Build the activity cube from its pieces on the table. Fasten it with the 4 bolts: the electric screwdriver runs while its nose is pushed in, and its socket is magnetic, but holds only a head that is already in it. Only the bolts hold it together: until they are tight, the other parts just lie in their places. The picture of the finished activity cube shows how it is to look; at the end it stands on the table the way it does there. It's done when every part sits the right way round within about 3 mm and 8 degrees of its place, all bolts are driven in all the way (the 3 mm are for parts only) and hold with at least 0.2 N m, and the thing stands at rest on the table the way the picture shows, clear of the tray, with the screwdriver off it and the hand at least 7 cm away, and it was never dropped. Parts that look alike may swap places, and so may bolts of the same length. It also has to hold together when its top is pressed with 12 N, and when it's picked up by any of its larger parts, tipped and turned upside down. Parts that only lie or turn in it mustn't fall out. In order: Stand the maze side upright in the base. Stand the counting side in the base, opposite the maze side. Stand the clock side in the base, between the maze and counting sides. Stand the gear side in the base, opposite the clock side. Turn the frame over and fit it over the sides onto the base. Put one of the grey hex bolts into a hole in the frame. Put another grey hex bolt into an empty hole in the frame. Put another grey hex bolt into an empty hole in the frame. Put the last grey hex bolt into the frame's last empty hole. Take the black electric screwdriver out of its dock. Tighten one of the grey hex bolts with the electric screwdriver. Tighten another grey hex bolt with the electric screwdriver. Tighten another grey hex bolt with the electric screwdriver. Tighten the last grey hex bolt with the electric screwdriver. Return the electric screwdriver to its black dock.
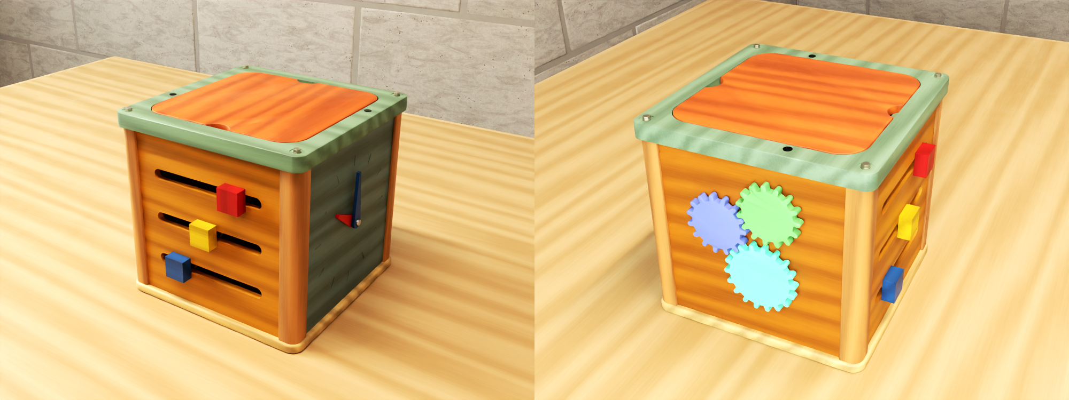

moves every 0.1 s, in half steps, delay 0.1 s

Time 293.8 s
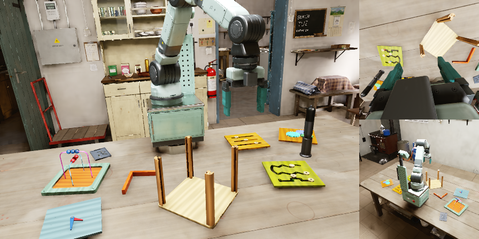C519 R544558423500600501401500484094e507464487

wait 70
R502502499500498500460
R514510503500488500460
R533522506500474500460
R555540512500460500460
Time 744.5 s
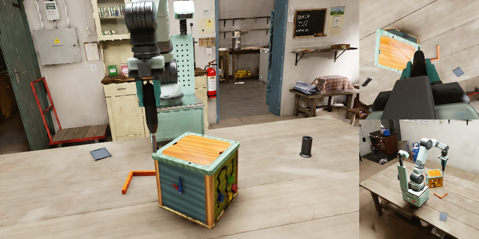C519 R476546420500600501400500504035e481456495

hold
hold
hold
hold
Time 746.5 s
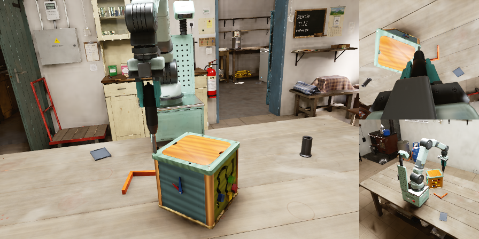C519 R476547420500600501400500504035e481456495

hold
hold
hold
hold
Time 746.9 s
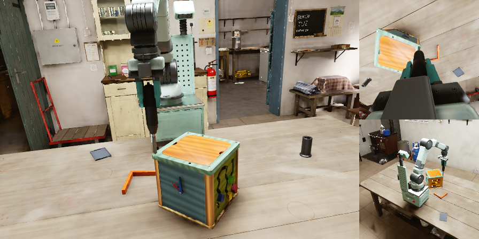C519 R476547420500600501400500504035e481456495

R500508500
hold
hold
R503508501
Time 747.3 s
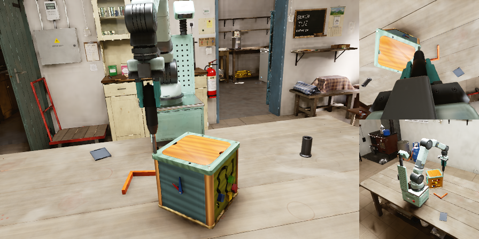C519 R475547420500600501400500504035e481456495

hold
hold
R501508502
hold
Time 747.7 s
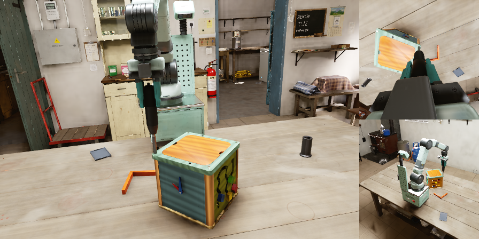C519 R476547420500600501400500504035e481456495

hold
hold
R502508499
hold
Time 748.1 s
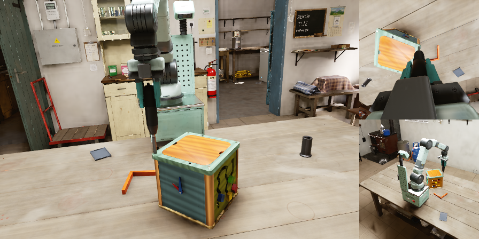C519 R476547420500600501400500504035e481456495

R501508502
R501508502
hold
hold
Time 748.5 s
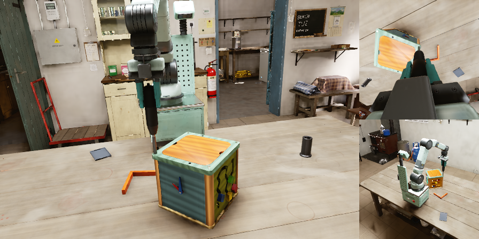C519 R476548420500600501400500504035e481456495

hold
hold
hold
R503508501
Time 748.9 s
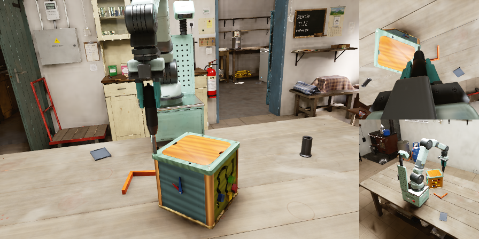C519 R476548420500600501400500504035e481456494

hold
hold
hold
R500508500
